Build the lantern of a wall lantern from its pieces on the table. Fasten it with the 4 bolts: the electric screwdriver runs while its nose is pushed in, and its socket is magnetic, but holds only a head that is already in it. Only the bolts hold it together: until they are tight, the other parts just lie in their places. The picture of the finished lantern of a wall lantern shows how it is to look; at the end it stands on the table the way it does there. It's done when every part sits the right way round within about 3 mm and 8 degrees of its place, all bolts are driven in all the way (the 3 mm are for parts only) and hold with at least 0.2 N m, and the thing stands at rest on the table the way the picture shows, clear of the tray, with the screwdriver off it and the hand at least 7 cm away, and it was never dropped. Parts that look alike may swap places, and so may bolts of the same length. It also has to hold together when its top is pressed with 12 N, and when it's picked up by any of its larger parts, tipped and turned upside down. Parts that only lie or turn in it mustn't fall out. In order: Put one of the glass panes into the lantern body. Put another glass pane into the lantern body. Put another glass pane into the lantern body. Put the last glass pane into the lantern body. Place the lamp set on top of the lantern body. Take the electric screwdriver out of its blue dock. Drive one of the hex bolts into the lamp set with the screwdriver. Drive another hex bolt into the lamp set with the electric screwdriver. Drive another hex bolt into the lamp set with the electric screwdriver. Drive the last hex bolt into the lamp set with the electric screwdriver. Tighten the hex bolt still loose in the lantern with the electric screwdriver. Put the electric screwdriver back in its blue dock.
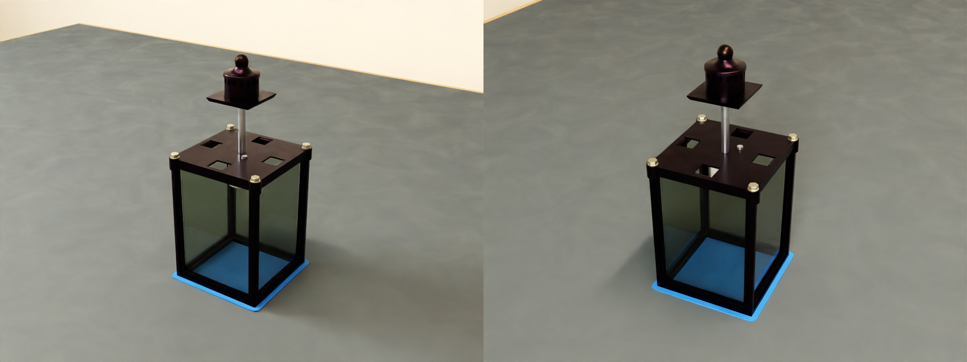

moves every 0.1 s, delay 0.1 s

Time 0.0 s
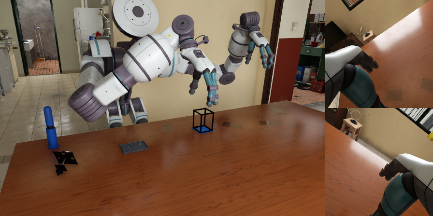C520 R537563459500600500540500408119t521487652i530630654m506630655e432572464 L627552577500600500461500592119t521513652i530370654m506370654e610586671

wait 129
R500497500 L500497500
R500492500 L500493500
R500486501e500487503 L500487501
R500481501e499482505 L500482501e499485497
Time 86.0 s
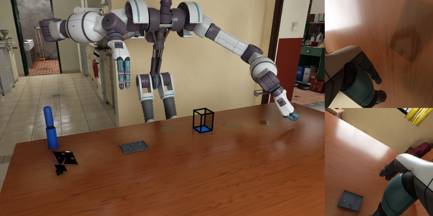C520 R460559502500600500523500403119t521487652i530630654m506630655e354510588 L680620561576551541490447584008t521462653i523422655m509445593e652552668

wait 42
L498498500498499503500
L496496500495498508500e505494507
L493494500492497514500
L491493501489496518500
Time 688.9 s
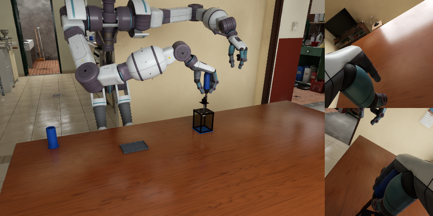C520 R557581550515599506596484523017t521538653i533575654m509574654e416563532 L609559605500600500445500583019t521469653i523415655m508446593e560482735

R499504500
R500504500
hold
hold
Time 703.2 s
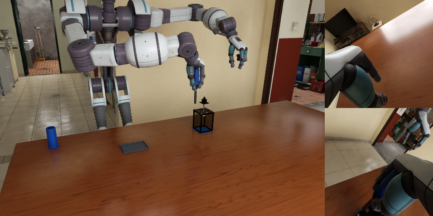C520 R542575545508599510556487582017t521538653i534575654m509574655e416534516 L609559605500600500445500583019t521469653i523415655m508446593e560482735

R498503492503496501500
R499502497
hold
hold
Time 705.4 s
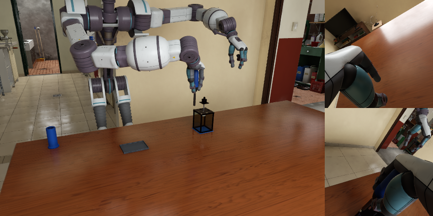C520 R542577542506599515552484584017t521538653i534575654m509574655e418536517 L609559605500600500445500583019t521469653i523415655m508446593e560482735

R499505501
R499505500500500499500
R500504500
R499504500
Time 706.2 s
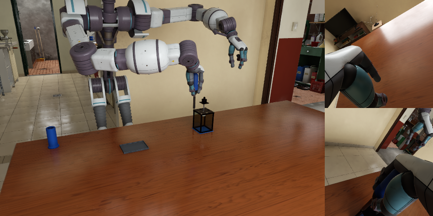C520 R541581542507599515551484584017t521538653i534575654m509574655e417538518 L609559605500600500445500583019t521469653i523415655m508446593e560482735

R500502500
R500502500
R500499500
hold
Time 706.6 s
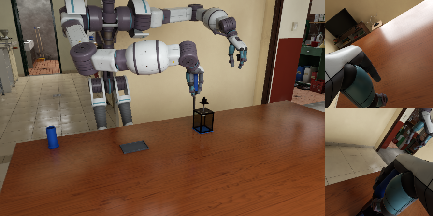C520 R541582542507599515551483584017t521538653i534575654m509574655e417539518 L609559605500600500445500583019t521469653i523415655m508446593e560482735

R500499500
hold
hold
hold
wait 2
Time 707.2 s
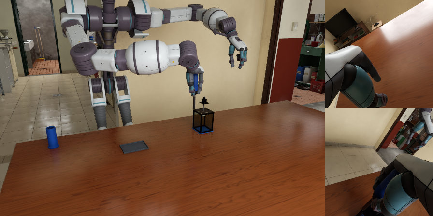C520 R541581542507599515551484584017t521538653i534575654m509574655e417539518 L609559605500600500445500583019t521469653i523415655m508446593e560482735

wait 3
R500500499
R500501499
R500503499
R500503500
hold
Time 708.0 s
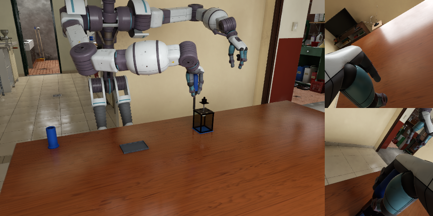C520 R541582542507599515551484584017t521538653i534575654m509574655e417539518 L609559605500600500445500583019t521469653i523415655m508446593e560482735

R500503500
hold
R500502500
hold
R500503500
hold
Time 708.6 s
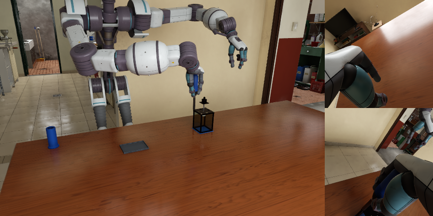C520 R541582542507599515551484584017t521538653i534575654m509574655e417539519 L609559605500600500445500583019t521469653i523415655m508446593e560482735

hold
R500503500
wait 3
R501503500
hold
hold
R500503500
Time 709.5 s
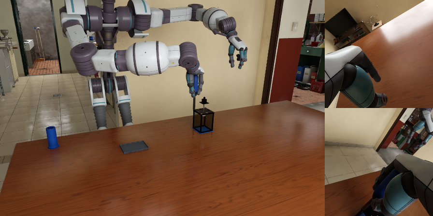C520 R541583542507599515552484584017t521538653i534575654m509574655e417539519 L609559605500600500445500583019t521469653i523415655m508446593e560482735

hold
hold
R500504500
hold
hold
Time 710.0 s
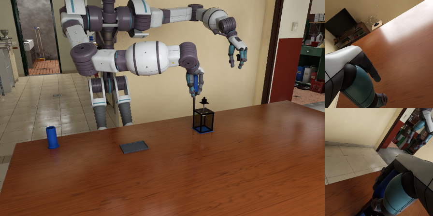C520 R541583542507599515551484584017t521538653i534575654m509574655e417539519 L609559605500600500445500583019t521469653i523415655m508446593e560482735

hold
hold
R499504500
Rt508520494m499491496
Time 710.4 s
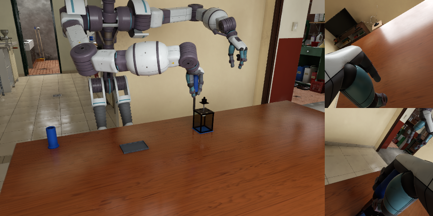C520 R541583542507599515551484584017t517538652i534575654m510575655e417539519 L609559605500600500445500583019t521469653i523415655m508446593e560482735

R501505499t509520494
hold
R500504500
Rm500493497
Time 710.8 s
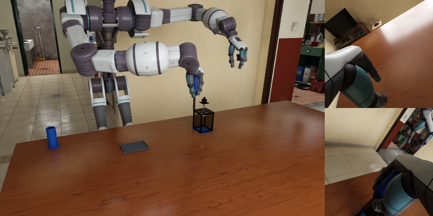C520 R541583542507599515551483584017t519538653i534575654m509574655e417540519 L609559605500600500445500583019t521469653i523415655m508446593e560482735

Rt507520494
hold
hold
hold
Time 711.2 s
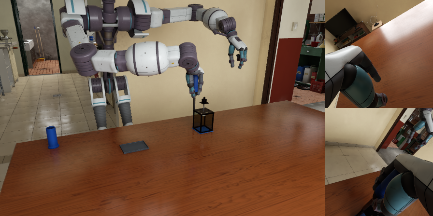C520 R541583542507599515551484584017t520538653i534575654m510575655e417540519 L609559605500600500445500583019t521469653i523415655m508446593e560482735

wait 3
Rt507520494
hold
Rt508521494
hold
hold
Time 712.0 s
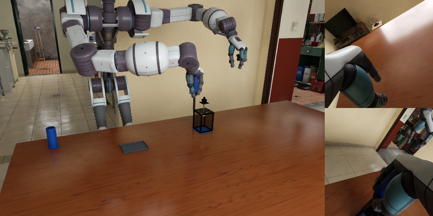C520 R541583542507599515551484584017t520538653i534575654m510574655e417540519 L609559605500600500445500583019t521469653i523415655m508446593e560482735

R500503500
R499501500499500500500
R495501501498500496500
R490501503496500490500
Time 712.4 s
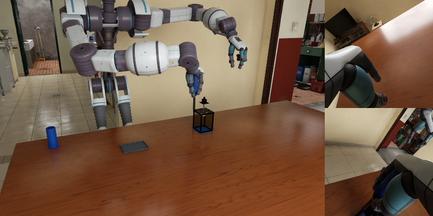C520 R541583542508599514551484584017t521538653i534575654m510574655e417539519 L609559605500600500445500583019t521469653i523415655m508446593e560482735

R484503505495500486500
R482504506494500483500
R482506506494500482500
R482507506494500482500e455522499
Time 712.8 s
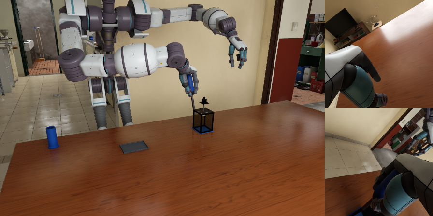C520 R536583544527596507548480586017t521538653i534576654m510574655e404545516 L609559605500600500445501583019t521469653i523415655m508446593e560482735

R483507506494500484500
R485506506494500485500
R489503504496500489500
R494499502
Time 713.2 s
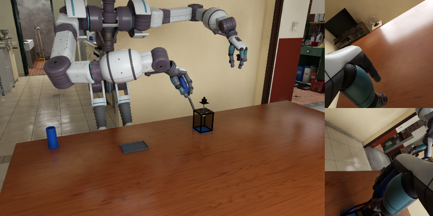C520 R531584546548588499543478587017t522538653i534576654m510574655e388553516 L609559605500600500445501583019t521469653i523415655m508446593e560482735

R499494500
R501491500
R501493500
R500496501
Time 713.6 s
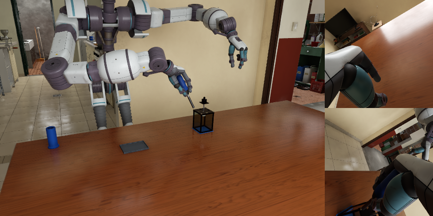C520 R531582546550587498543477587017t523537653i534576654m510574654e385555516 L609559605500600500445500583019t521469653i523415655m508446593e560482735

Rt504521494
hold
hold
hold
hold
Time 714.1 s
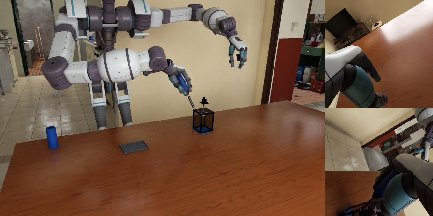C520 R531582546550587498543477587017t522537653i534576654m510574654e385554516 L609559605500600500445500583019t521469653i523415655m508446593e560482735

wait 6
Rt504521493
hold
hold
Rt503521494
Rm499495498
hold
hold
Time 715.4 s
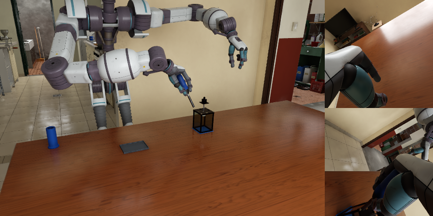C520 R531582546550587498543477587017t522537653i534576654m509574655e385554516 L609559605500600500445500583019t521469653i523415655m508446593e560482735

Rm500494497
hold
hold
hold
hold
hold
Rm500494498
hold
hold
Rt504521493
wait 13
Rt503521493
hold
hold
hold
hold
Rt503521494
hold
hold
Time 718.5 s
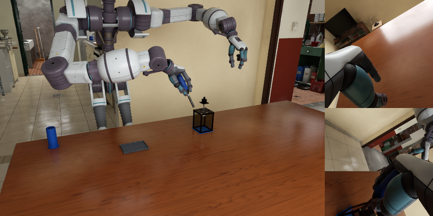C520 R531582546550587498543477587017t521537653i534576654m510574655e385554516 L609559605500600500445500583019t521469653i523415655m508446593e560482735

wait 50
Ri497485494
hold
R499498500m499494497
R498494499
R495490498500501500500
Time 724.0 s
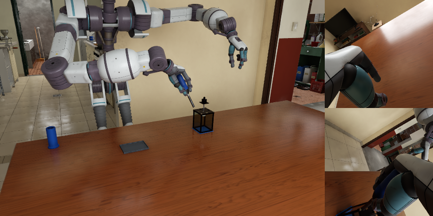C520 R531581546550587498543477587017t521537653i533576654m509574655e385554516 L609559605500600500445500583019t521469653i523415655m508446593e560482735

R489488497501503500500t502521493
R480489495502506501500
R468492492503509502500
R458495489504511502500e452497497
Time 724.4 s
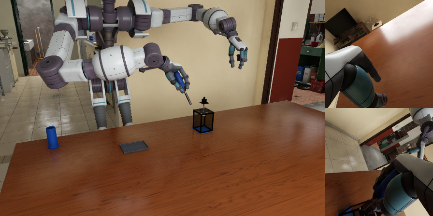C520 R525577544549587497548476584017t521538653i533576654m509574655e380553515 L609559605500600500445500583019t521469653i523415655m508446593e560482735

R450498486505513502500
R447499484505514502500
R446500484505514502500e438495505
R446499483505514503500
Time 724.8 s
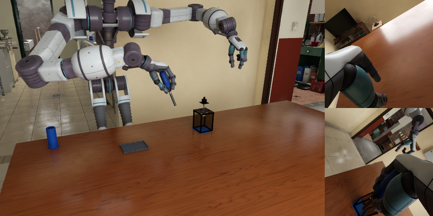C520 R505577538546589494563473573017t521537653i533576654m509574655e359552515 L609559605500600500445500583019t521469653i523415655m508446593e560482735

R445499483505515503500
R445499483505515503500
R446499482505515502500
R446499482505514503500e442484517
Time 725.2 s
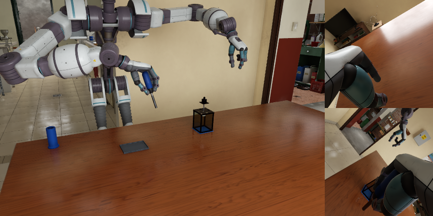C520 R483576531541591490578471556017t521537653i533576654m509574655e334549518 L609559605500600500445501583019t521469653i523415655m508446593e560482735

R447499481505514503500
R448498480505515503500
R447499481505515503500
R446500482505515503500
